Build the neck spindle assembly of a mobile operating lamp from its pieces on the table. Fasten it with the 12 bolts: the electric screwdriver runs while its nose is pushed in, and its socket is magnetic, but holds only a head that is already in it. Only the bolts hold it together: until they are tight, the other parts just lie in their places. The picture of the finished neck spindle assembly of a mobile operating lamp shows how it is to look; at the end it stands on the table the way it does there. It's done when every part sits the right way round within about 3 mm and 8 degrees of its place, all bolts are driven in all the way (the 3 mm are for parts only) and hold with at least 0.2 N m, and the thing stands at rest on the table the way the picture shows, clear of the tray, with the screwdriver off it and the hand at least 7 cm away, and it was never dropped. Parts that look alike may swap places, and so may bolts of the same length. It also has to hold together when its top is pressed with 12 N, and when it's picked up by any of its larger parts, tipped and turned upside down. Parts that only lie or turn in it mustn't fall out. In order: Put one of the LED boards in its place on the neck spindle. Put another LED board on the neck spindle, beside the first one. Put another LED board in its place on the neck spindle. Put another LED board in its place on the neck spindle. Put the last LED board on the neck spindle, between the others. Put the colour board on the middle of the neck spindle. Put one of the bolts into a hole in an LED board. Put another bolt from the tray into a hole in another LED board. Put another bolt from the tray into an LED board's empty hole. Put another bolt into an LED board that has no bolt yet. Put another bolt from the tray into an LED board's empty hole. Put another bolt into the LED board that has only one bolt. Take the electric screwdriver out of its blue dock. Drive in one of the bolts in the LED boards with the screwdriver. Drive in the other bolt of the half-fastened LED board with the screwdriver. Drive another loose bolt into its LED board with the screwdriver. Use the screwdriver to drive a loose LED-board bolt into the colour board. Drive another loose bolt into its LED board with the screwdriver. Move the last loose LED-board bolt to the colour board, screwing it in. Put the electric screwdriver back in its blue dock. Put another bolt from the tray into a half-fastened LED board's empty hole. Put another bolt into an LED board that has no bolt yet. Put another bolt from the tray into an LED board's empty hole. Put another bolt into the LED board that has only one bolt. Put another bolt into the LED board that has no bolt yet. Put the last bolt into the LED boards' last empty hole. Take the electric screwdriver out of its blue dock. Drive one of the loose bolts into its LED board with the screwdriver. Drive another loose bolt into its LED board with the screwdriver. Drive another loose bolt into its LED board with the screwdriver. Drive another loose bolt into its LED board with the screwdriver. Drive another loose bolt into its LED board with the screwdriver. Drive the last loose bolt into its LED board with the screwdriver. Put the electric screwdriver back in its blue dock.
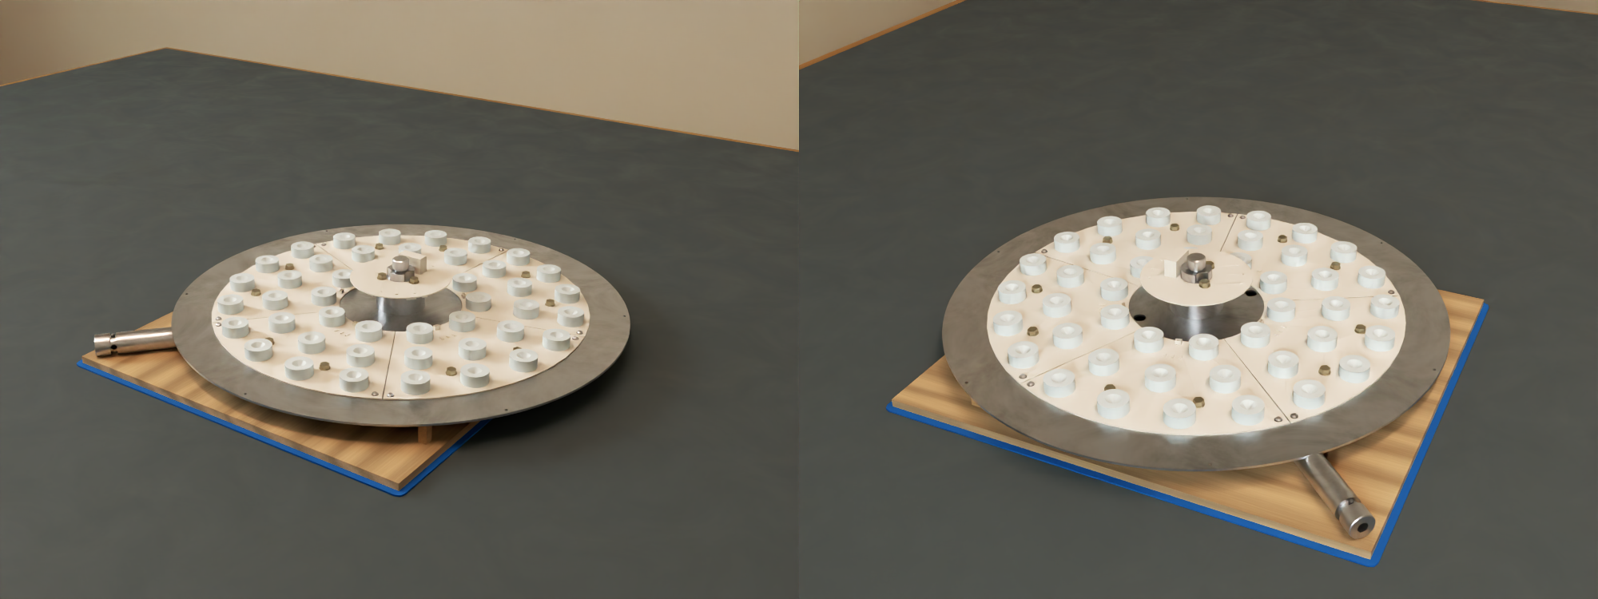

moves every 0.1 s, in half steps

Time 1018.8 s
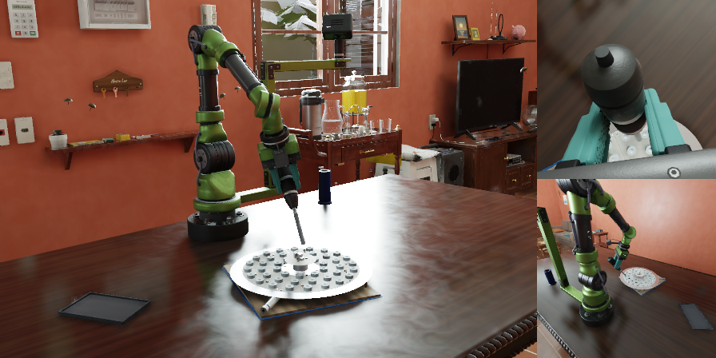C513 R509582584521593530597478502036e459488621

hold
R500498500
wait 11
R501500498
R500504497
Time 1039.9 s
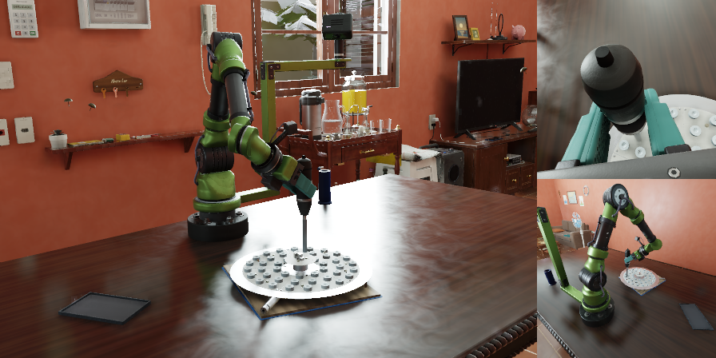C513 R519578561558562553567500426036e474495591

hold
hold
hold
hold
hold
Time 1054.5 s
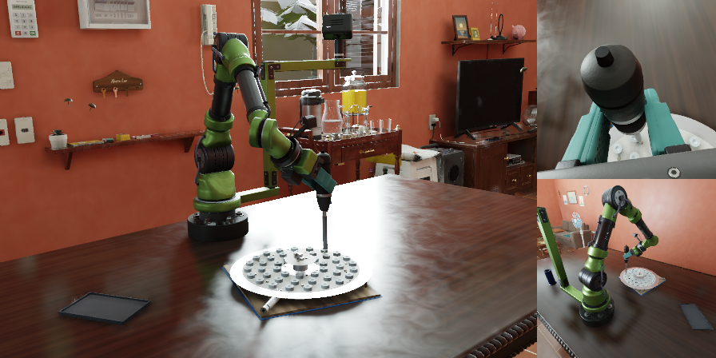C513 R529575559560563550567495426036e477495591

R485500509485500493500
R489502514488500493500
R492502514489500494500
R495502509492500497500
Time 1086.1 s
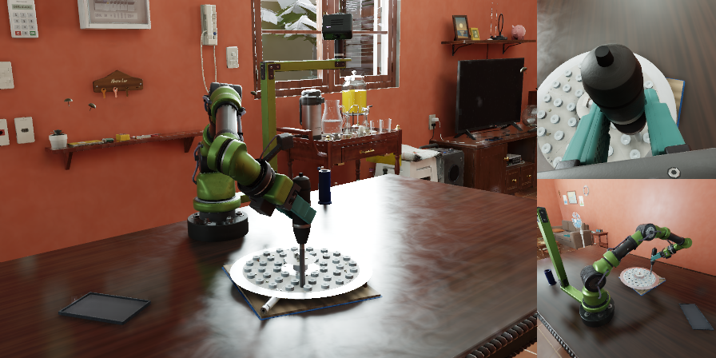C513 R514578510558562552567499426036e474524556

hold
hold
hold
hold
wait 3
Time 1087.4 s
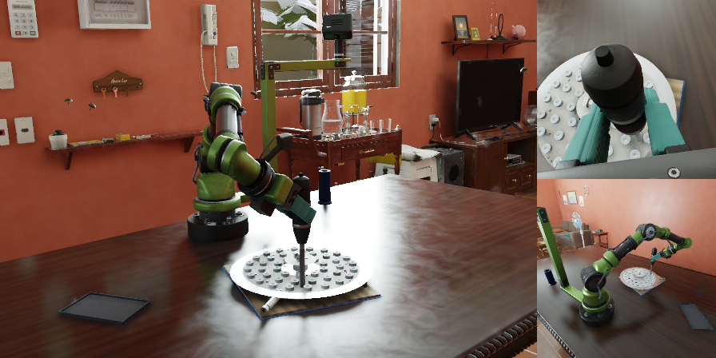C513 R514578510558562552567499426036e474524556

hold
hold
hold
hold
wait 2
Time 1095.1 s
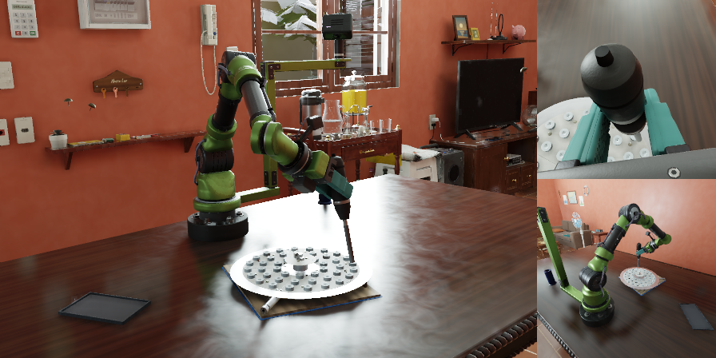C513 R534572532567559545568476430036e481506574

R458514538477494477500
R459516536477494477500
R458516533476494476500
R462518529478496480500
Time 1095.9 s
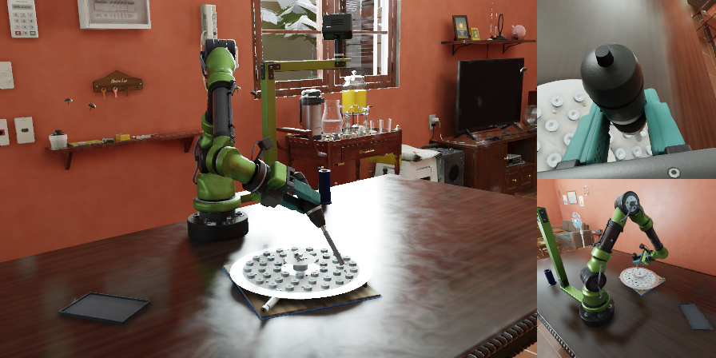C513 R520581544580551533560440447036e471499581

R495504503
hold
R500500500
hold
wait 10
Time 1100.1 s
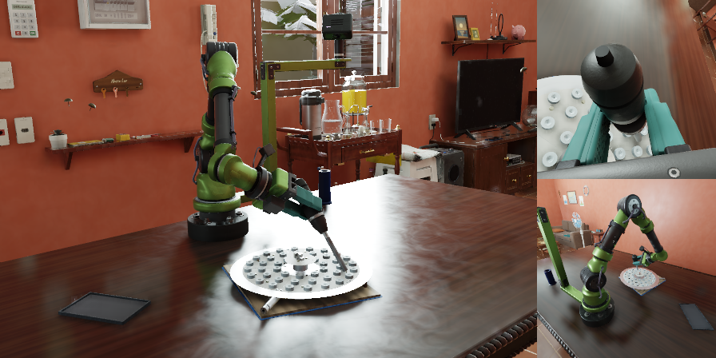C513 R522584543580550534560440447036e472501579

R497496500
hold
R498494503
R496494502
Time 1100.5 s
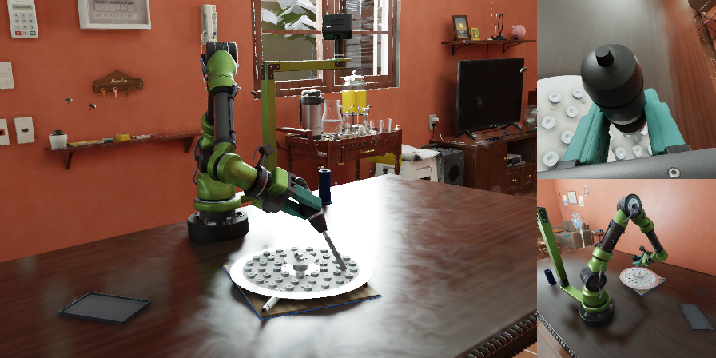C513 R521584543580550534560440447036e471500579

R496494502
R496494502
R496492502
R496490502
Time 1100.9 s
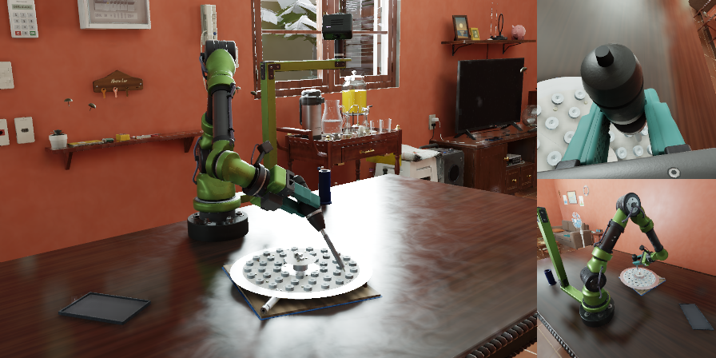C513 R520583544580550534560440447036e471500580

R496490505
R495490506
R496490505
R498492503
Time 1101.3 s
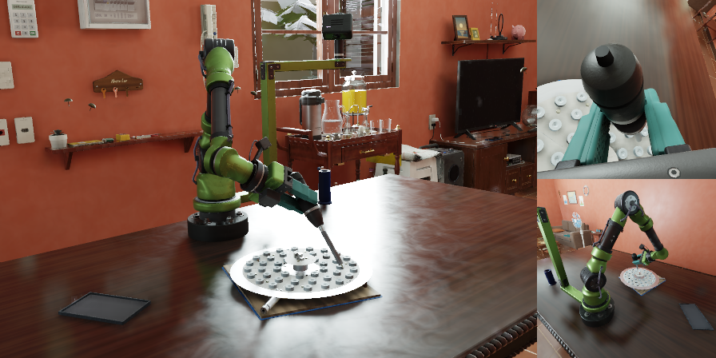C513 R519581545580550533560440447036e470498582

hold
hold
R500498500
hold
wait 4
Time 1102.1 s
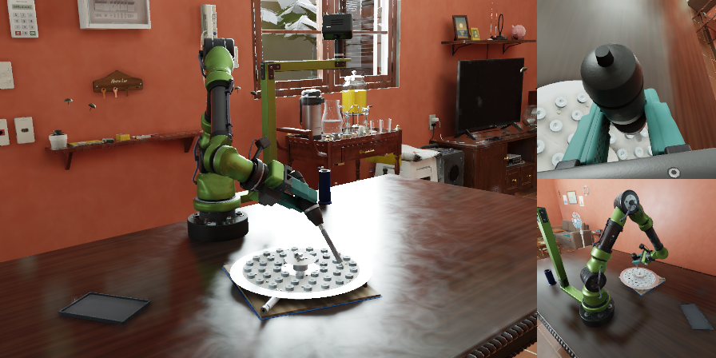C513 R519580545580550534560440447036e470498582

hold
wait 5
R501496498
R508486496503502502500
R515478494509502507500
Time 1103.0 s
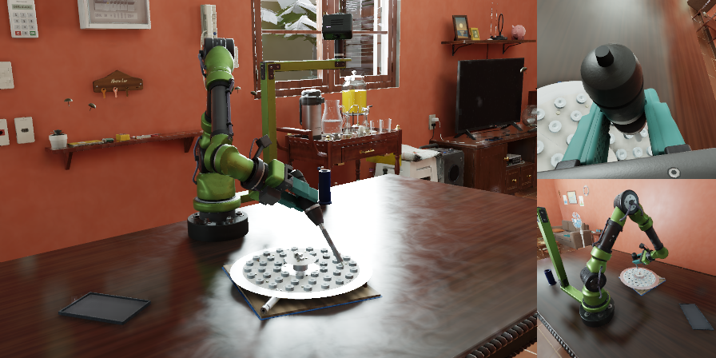C513 R520579545579551534560441446036e470498583

R521478486514502511500
R526480480519504515500
R531482476522504517500
R533482475522504520500
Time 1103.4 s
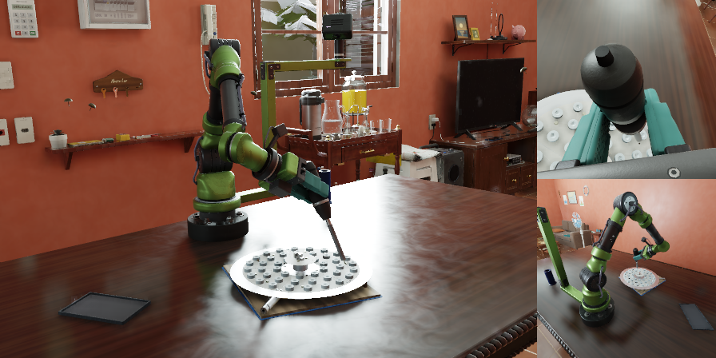C513 R526575541574555539565457438036e474499581

R537484473524506521500
R539486473524506521500
R535490474523506523500
R531494476521506522500
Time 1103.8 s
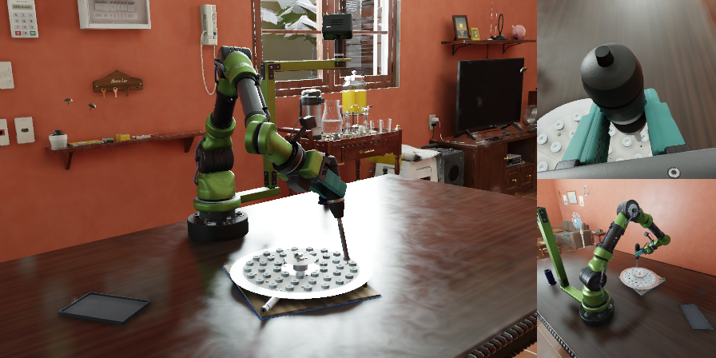C513 R534572535565559547568481429036e480504576

R529496479518506516500
R524500483514504514500
R517504488510504510500
R510506490507502508500
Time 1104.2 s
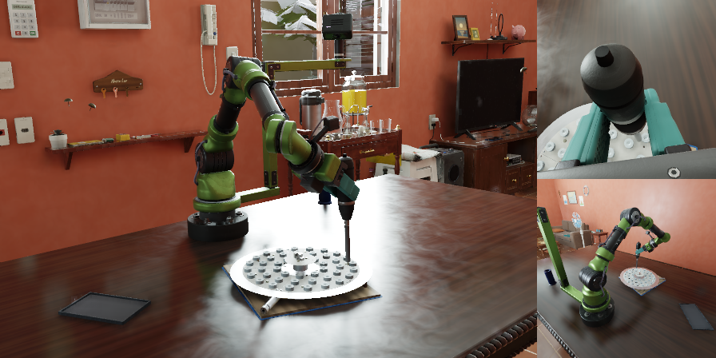C513 R539573531560561552567497426036e485510571

R504504495
hold
hold
hold
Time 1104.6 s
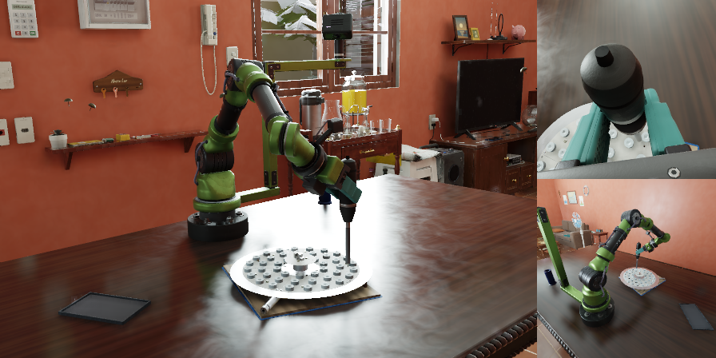C513 R539573531559561552567499426036e485511570

hold
hold
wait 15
R498498496
R497500488
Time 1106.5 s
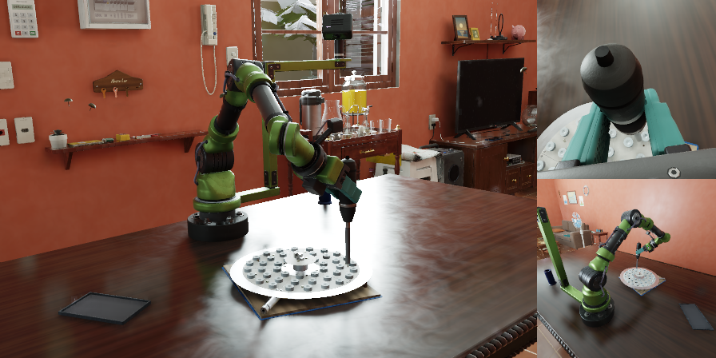C513 R539573530559562552567499426036e485511570

R495502483
R494506488
R496508492
hold
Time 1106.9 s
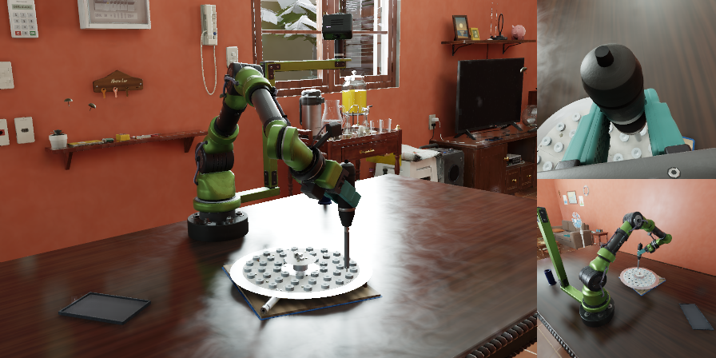C513 R538575528559561553567499426036e485513568

hold
R500500500
hold
R500502500
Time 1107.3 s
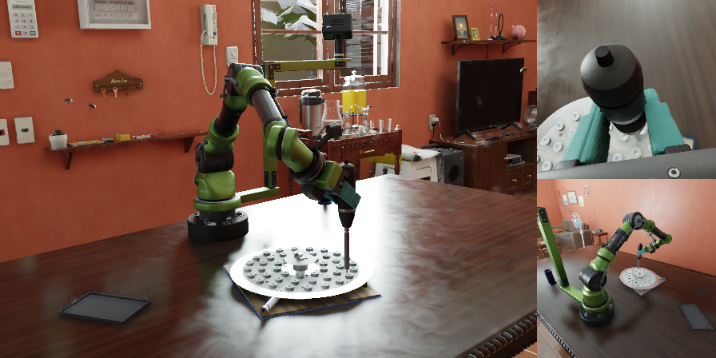C513 R538575528559561552567499426036e485513568

hold
R500502500
hold
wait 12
R498500499
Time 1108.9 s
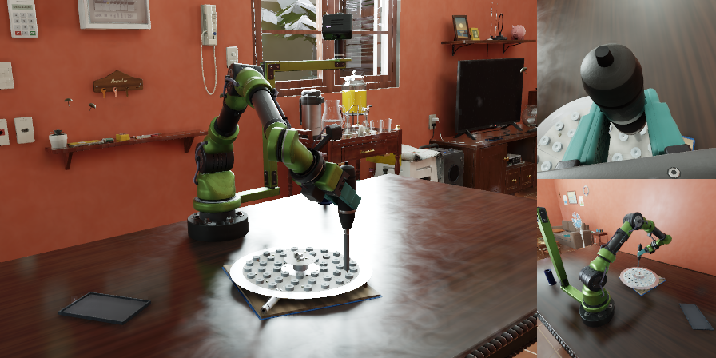C513 R539576528559561552567499426036e485514568

hold
R500502500
hold
R503502500
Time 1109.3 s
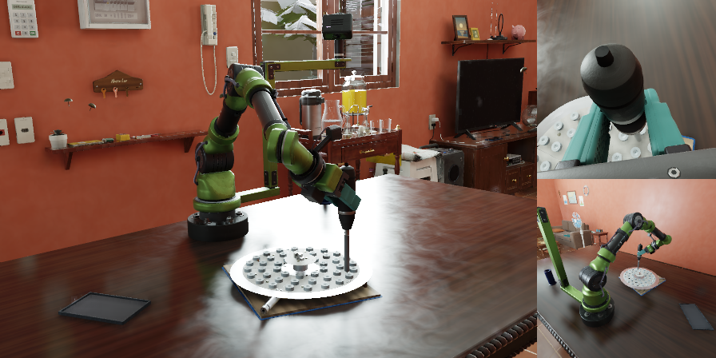C513 R538576527559561552567499426036e485514567

R505502497
R505502497
hold
R498502503
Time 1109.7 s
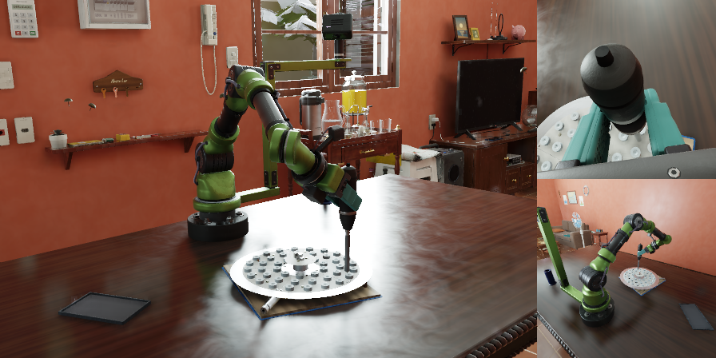C513 R539577527558562553567501426036e486515567

R492502507
R492500507
R496500502
R501502496
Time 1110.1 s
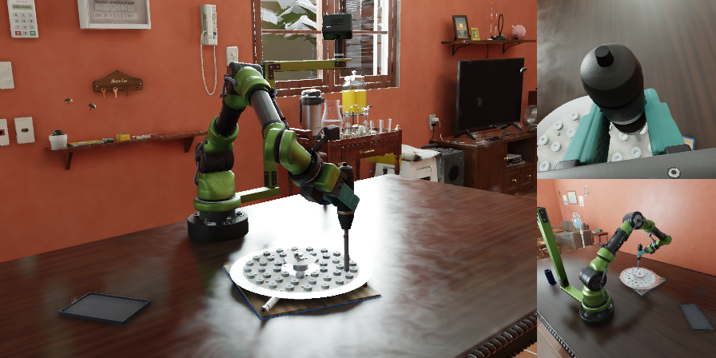C513 R538576528560561552567498426036e485513568

R503502490
hold
R501502496
R502502501
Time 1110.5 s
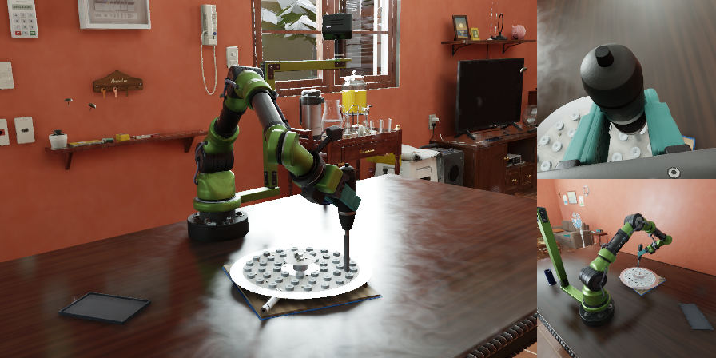C513 R538577527559561553567500426036e485515566

R501502508
R501502508
hold
hold
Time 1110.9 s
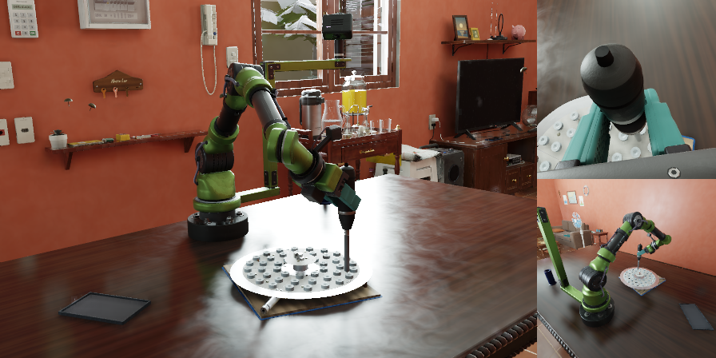C513 R538577528559562552567499426036e485513568

hold
hold
hold
hold
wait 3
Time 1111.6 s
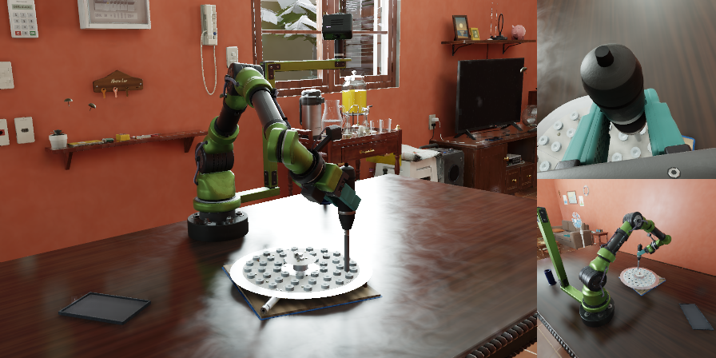C513 R538577528559562552567499426036e485513568

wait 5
R501502498
R500504497
R501506498
R501506498
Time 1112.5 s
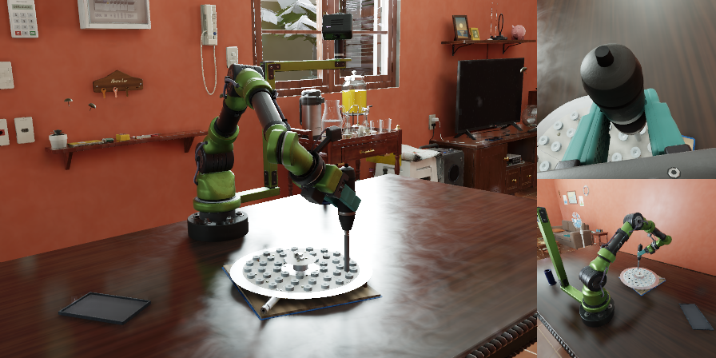C513 R538577527559561553567499426036e485514567

R502508501
R502510501
hold
hold
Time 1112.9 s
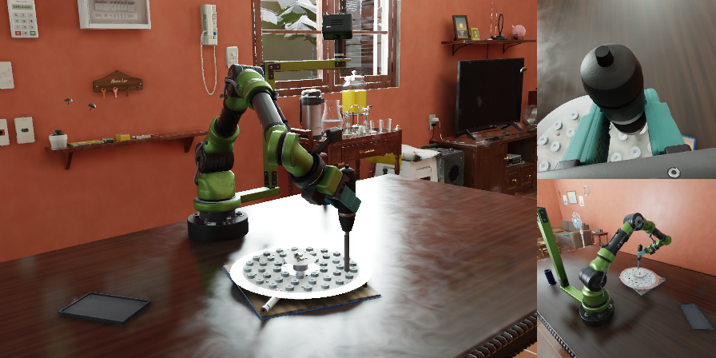C513 R539578527559561553567499426036e486514567

hold
R502508501
hold
hold
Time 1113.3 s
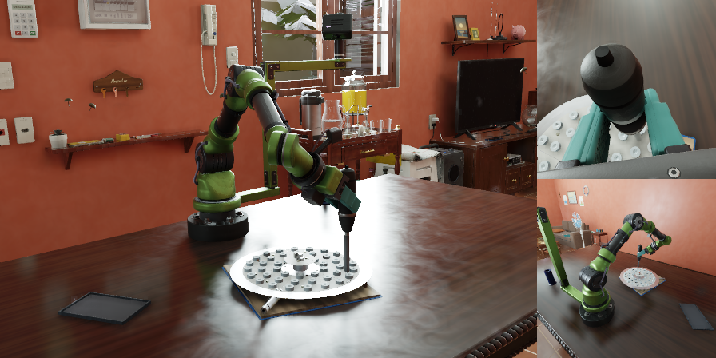C513 R539578527559561553567499426036e486514567

hold
R500506500
hold
hold
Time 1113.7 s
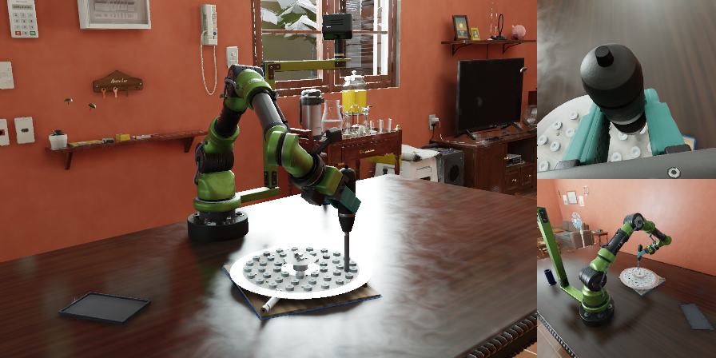C513 R538578527559561553567499426036e485514567

hold
hold
R500508500
hold
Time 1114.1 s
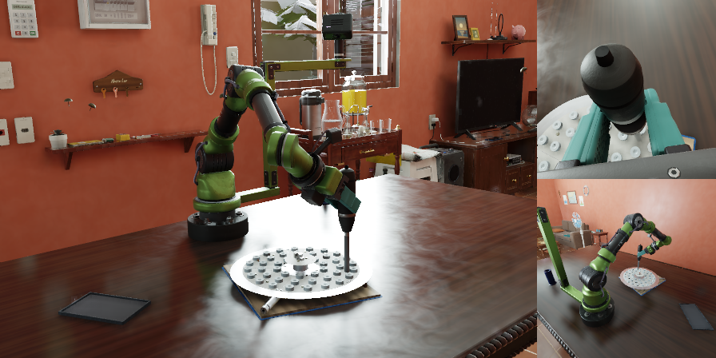C513 R538578527559561553567499426036e485514567

hold
hold
hold
hold
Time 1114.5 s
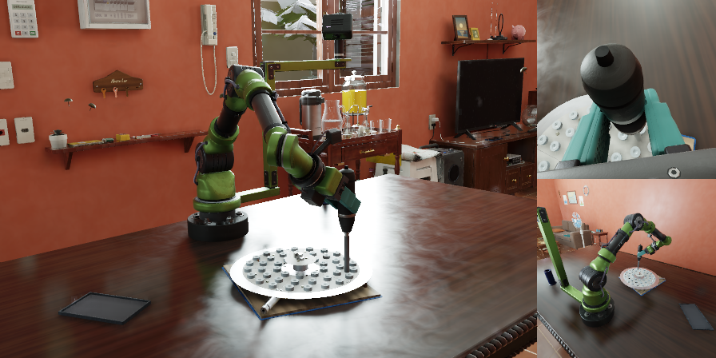C513 R538578527559561553567499426036e485514567

hold
hold
hold
hold
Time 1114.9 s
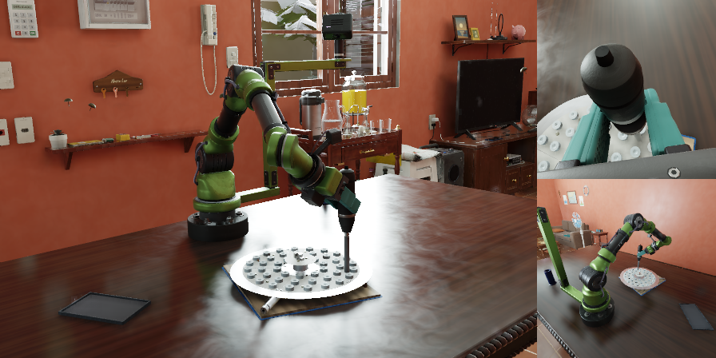C513 R538578527559561553567499426036e485514567

hold
hold
hold
hold
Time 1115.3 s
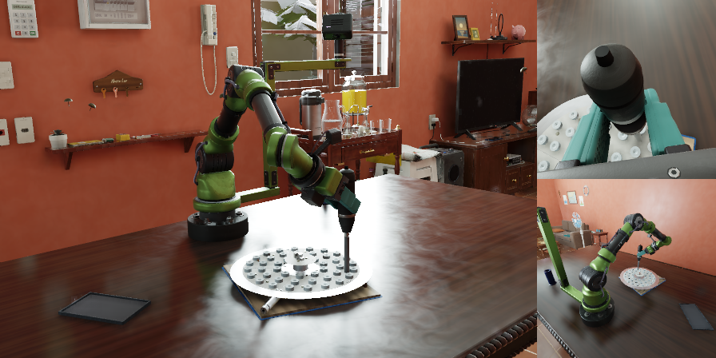C513 R538578527559561553567499426036e485515567

hold
hold
hold
hold
R502502501
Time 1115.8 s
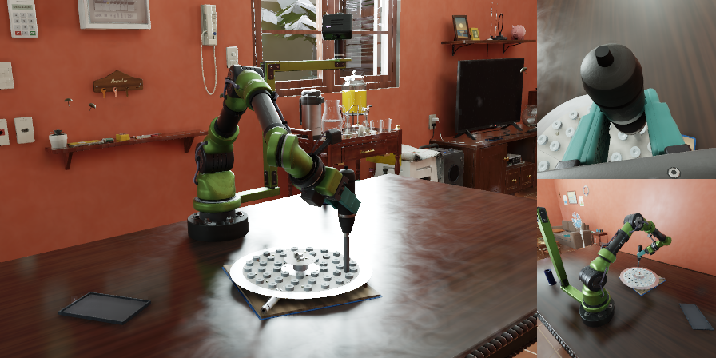C513 R538578527559561553567499426036e485515567

R502500501
R502500501
R500500500
R500500500
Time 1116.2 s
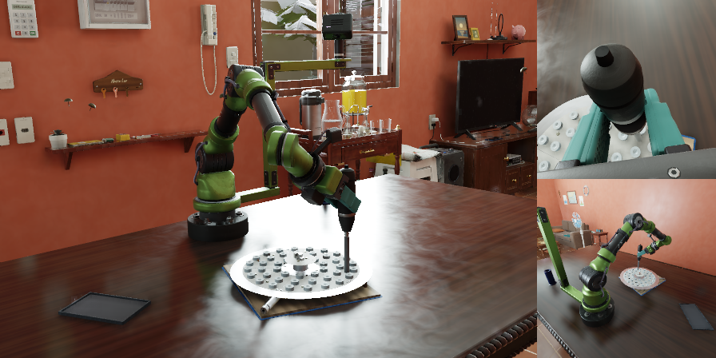C513 R538578527559561553567499426036e485514567

hold
hold
hold
hold
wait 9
